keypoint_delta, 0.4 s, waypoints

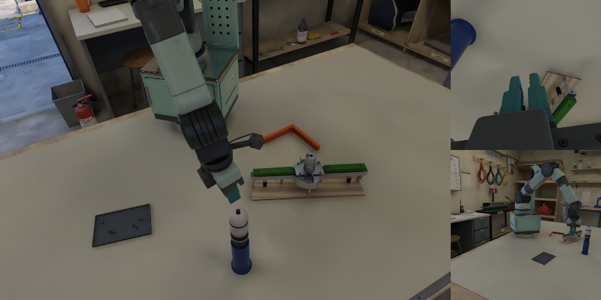R -23 546 440, 17 98 8, -47 1 88, 11. Camera 670, -5 68 73, 100 7 0

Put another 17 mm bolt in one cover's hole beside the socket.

R325538469574469503589469509
